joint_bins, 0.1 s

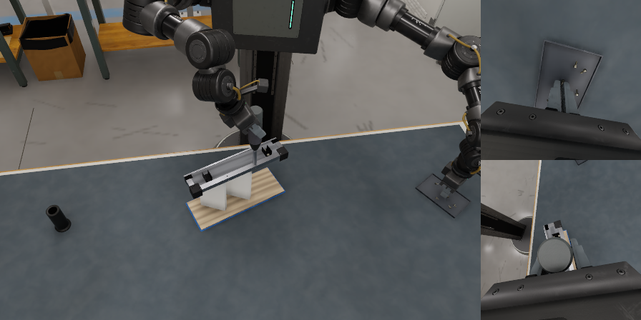R joints 111 8 -102 68 -68 48 41, 559 3 340, -25 46 -85, 87 50 1, 37. L joints 73 62 -94 59 -69 3 -47, 479 629 15, 0 0 -100, 72 -70 0, 5. Torso joints 718. Base. Camera 1267 30 1099, -62 -6 -78, -10 99 1

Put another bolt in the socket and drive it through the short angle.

128 128 128 128 128 128 128 63 128 128 128 128 128 128 128 17 128 128 128 128
